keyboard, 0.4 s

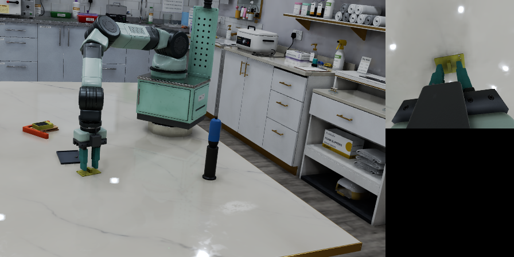R -283 572 1379, 0 100 0, -77 0 -64, 30. Camera 598, 3 29 96, 100 -10 0

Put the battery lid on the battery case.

> f7
